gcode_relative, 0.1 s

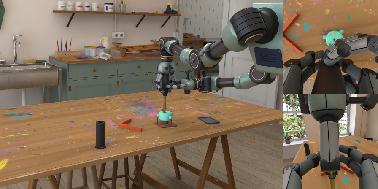R 657 102 213, 28 96 0, 96 -28 0, 28, tips 0 -22 145, 12 23 146, -12 23 146. L 659 106 191, 1 -1 -100, -28 -96 0, 23, tips 0 20 145, 12 -20 146, -12 -20 146. Base. Camera -747 1258 553, 80 -57 -21, -58 -82 3

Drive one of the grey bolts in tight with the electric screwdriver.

T1 G91 G1 X0.4 Y-0.1 Z0.8 A0.0 B0.0 C0.0 S13.3
T2 G91 G1 X0.2 Y0.1 Z2.4 A0.0 B0.0 C0.0 S8.2
